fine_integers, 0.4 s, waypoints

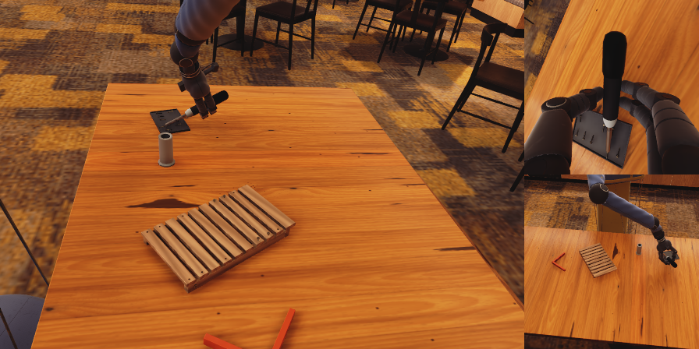R 789 184 67, 39 38 -84, 9 -92 -37, 23, tips 0 -23 176, 15 22 178, -15 22 177. Base. Camera 274 -962 708, 46 67 -58, 86 -50 10
78913,18424,6743,-26907,-216,-5671,2283,0,-2306,17628,1517,2222,17808,-1517,2232,17746,0,0,0

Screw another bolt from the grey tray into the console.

78491,18444,6518,-26908,-217,-5681,830,0,-196,16821,1517,295,17094,-1517,446,17057,1,-3,1
